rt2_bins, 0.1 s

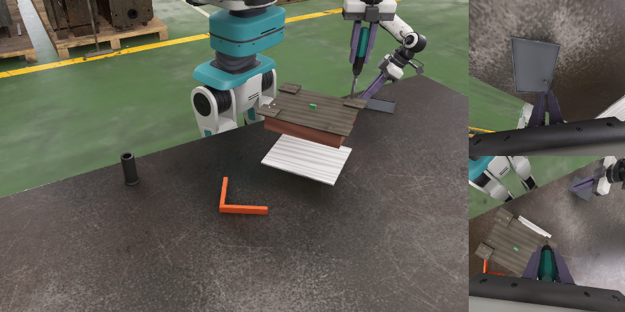R 531 -67 327, -3 4 -100, 77 64 0, 27. L 434 242 44, -40 -31 -86, 60 -80 1, 8. Base. Camera 1045 -1125 802, -56 58 -59, 72 69 0

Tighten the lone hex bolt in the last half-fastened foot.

0 127 127 128 128 128 117 255 128 128 128 128 128 128 237 128 128 128
